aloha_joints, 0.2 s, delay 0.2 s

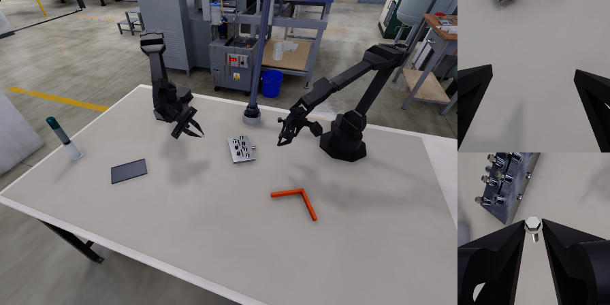R joints 32 7 115 52 59 -52, 314 -152 111, -22 66 -72, 74 -36 -56, 13. L joints 50 -10 125 14 51 -47, 238 192 113, 1 -32 -95, -100 0 -1, 66. Camera 967 231 738, -66 -25 -71, -34 94 -2
[0.880, -0.179, 2.187, 0.252, 0.894, -0.824, 1.00, 0.551, 0.131, 2.005, 0.915, 1.028, -0.913, 0.20]

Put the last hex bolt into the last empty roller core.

[0.880, -0.179, 2.187, 0.252, 0.894, -0.824, 1.00, 0.623, 0.174, 1.962, 0.936, 1.055, -1.132, 0.14]
